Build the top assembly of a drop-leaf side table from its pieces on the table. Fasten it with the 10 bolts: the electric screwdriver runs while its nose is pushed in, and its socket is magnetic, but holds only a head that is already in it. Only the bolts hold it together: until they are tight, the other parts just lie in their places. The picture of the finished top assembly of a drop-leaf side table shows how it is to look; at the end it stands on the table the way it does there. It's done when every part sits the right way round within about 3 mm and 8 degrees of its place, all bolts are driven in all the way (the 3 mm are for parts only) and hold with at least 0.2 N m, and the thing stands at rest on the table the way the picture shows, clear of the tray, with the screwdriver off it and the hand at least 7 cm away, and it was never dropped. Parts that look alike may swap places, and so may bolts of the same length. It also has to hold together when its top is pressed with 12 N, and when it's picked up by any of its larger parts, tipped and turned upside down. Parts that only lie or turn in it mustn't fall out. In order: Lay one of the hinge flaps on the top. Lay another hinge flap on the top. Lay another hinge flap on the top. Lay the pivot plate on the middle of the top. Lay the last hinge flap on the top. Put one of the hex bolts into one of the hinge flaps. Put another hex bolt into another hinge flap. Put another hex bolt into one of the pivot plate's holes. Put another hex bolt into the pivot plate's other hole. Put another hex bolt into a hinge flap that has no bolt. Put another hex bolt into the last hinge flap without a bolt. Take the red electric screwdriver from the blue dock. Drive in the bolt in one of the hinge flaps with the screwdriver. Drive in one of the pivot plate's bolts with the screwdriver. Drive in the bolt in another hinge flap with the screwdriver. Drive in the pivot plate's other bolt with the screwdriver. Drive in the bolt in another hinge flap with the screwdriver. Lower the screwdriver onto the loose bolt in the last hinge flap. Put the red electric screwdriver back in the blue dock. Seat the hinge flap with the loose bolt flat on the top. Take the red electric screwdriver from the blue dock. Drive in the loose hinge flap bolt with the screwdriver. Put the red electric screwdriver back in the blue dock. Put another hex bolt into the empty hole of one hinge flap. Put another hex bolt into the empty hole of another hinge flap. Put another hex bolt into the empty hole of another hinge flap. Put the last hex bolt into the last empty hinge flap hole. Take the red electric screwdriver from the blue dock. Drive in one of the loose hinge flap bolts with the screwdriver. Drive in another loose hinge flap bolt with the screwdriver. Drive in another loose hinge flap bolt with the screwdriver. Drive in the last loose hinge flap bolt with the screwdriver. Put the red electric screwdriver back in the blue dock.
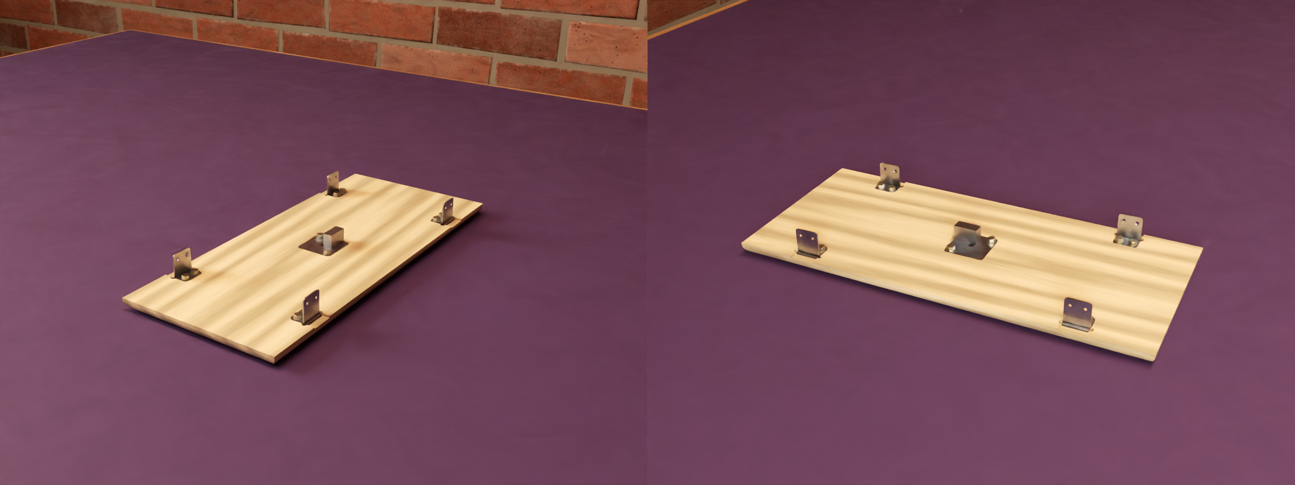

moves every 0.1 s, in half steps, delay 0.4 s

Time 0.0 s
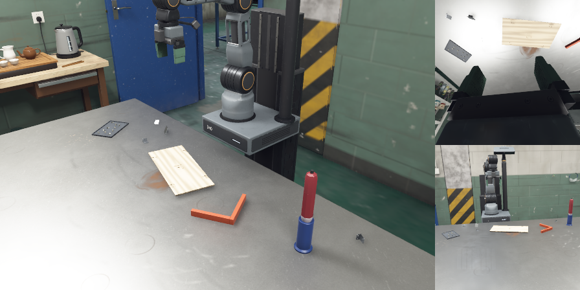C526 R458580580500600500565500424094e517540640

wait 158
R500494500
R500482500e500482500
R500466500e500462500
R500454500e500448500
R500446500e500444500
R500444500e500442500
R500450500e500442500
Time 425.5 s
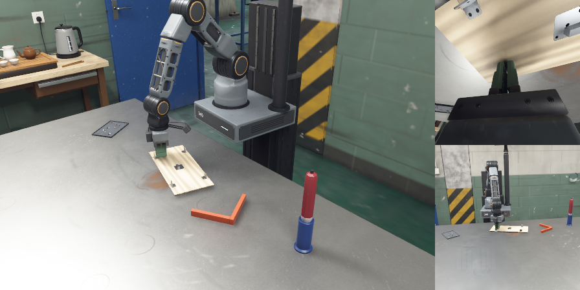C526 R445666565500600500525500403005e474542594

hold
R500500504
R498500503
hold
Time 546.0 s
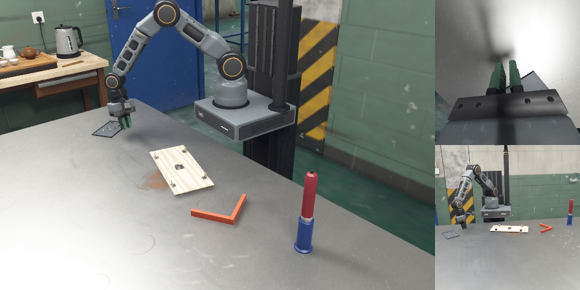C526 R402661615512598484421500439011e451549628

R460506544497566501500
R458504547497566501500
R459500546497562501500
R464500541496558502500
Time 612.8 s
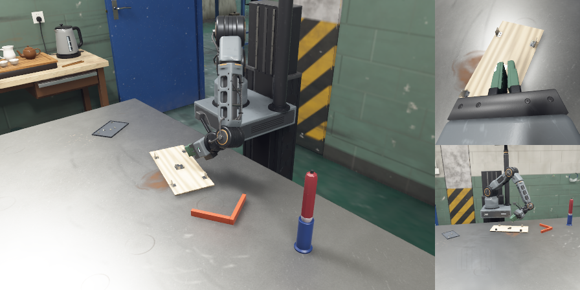C526 R475652545426548547554500584006e514558566

R564492426506474517500
R565494425504474516500
R566496423503474518500
R565498420504474521500
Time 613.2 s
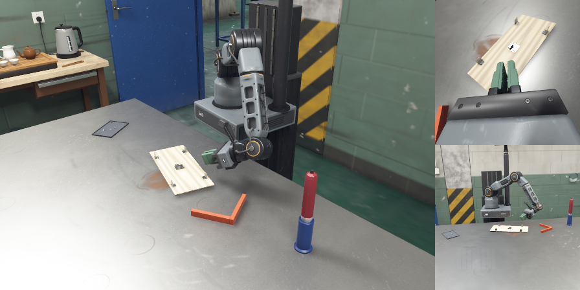C526 R490650527413535534536499593006e526568563

R562502423503474518500
R556510428503476515500
R541522445502482513500
R519540472500490507500
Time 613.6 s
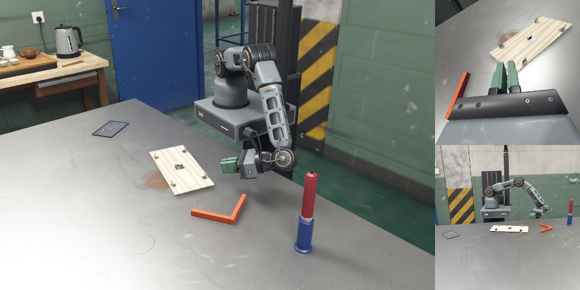C526 R505649511404521518518500598006e536582560

R502544492
R497530498499498502500
R498514499
R497506501500498500500
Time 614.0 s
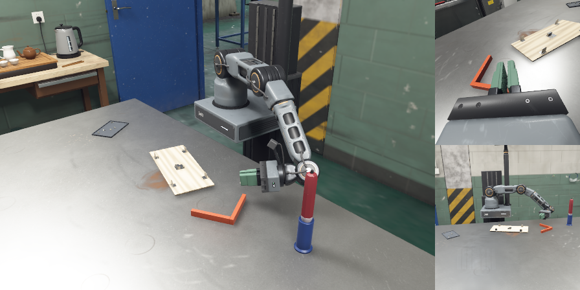C526 R516652498401511504504499600006e540599560

hold
hold
hold
hold
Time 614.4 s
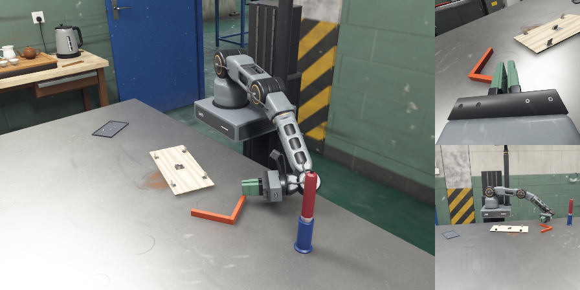C526 R516658497400509503503500600006e540604560

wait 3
R500502500
R499504497
R499506497
R498506499
R500506500
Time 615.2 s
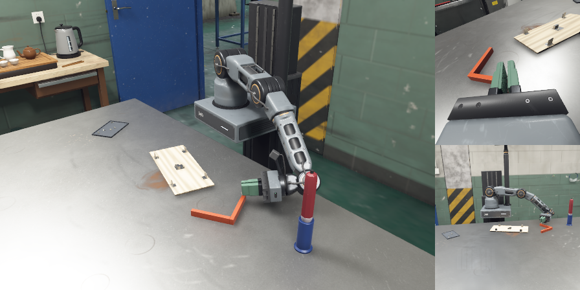C526 R516658497401510502502500600006e540603560

R500506500
R500504500
R501504498
R500500500
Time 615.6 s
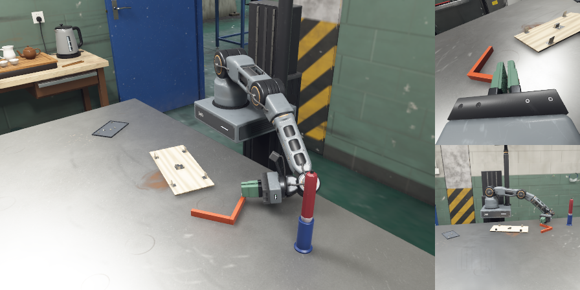C526 R516659497401510502502500600006e540605560

hold
hold
hold
hold
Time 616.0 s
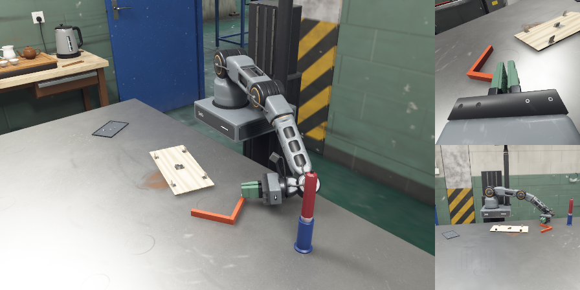C526 R516659497400510503502500600006e540607560

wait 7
R500500500500500500514
hold
hold
hold
hold
hold
R500500500499500497500
R498500499501500491500
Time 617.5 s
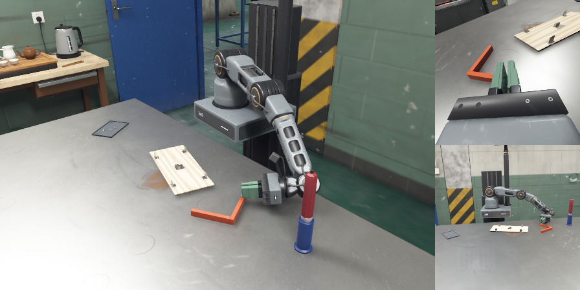C526 R516659497400510502502499600006e540606560

R496498500498500483500
R495498501499500467500
R495498501501498452500
R495498501499496442500
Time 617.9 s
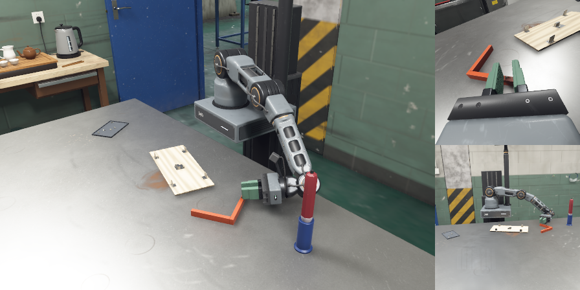C526 R516660497401511502502500600020e540605560

R495500501498496436500
R494500499500494433500
R498500496503492432500
R502502497504490435500
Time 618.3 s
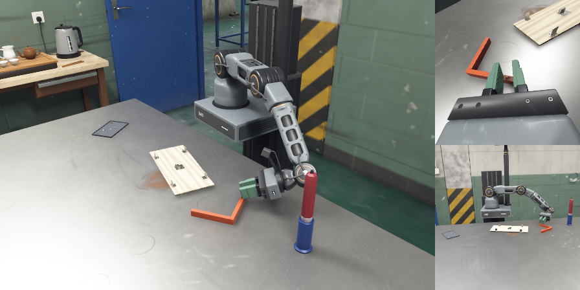C526 R515660497406533502502499600020e539592560

R506504497504488435500
R512506500506486434500
R517508503507484437500
R520510505507484444500
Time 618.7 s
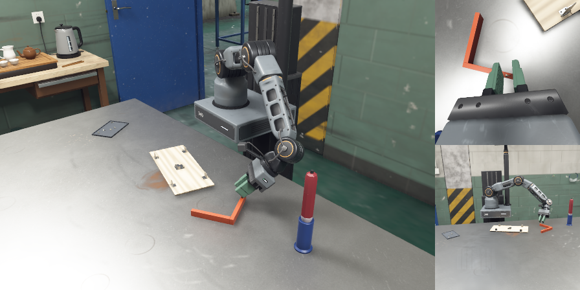C526 R514660497436577498496499600020e528568563

R522510506508486454500
R519508504508490467500
R512506503504494481500
R506504501501498491500
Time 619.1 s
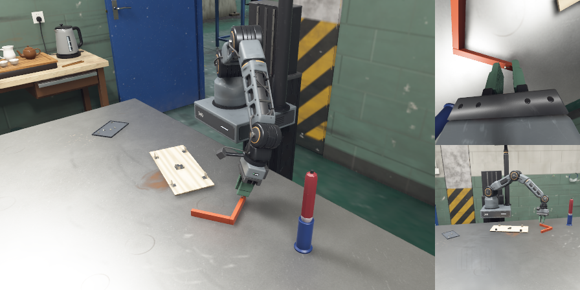C526 R517661497474596497486499599020e521561565

hold
R500500500501500498500
hold
hold
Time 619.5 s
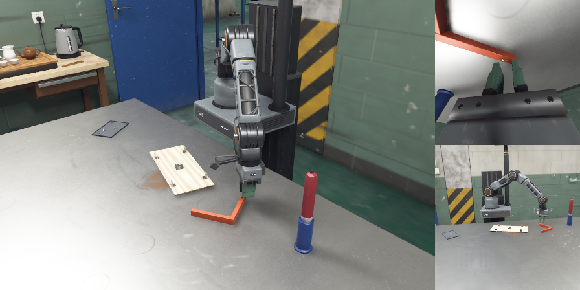C526 R521663498499600501478499598020e516561565

hold
hold
hold
hold
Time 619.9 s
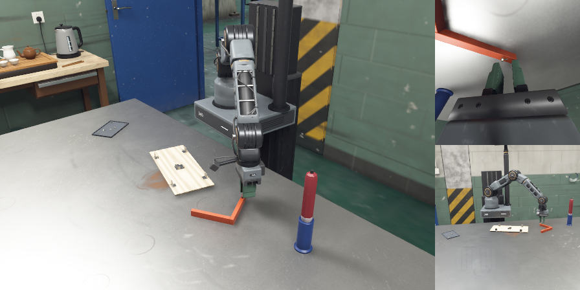C526 R521663498500600501478499598020e516561565

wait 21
R501500498
R501502494
R501502491
R501502491
hold
hold
R500500500500500500496
hold
